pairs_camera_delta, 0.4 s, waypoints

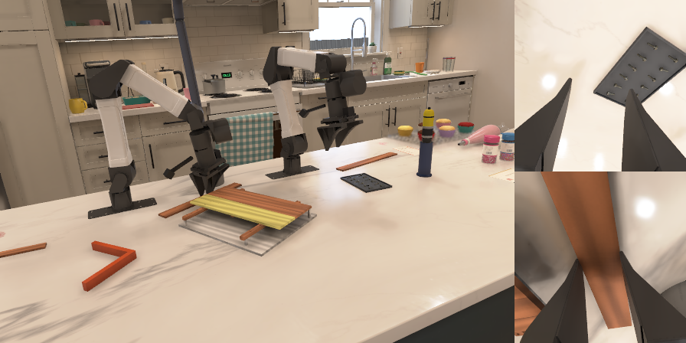R -165 70 1123, 20 87 44, -75 -16 65, 34. L 238 -83 1137, 18 97 17, 78 -24 57, 49. Camera 412, -7 -95 -30

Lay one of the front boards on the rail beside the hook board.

R: position x=+8 y=-51 z=-45 rotation rx=+0.0 ry=+11.8 rz=+4.4 grip=-10 | L: position x=+46 y=+8 z=+45 rotation rx=-3.7 ry=-22.8 rz=-14.3
